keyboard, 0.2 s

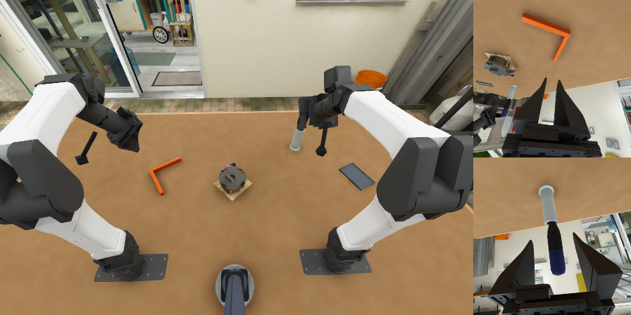R 269 461 549, -5 73 68, -100 -1 -7, 73. L -337 459 445, 38 86 33, -65 -1 76, 21. Camera 1403, 0 75 66, 100 0 0

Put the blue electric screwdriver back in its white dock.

esc
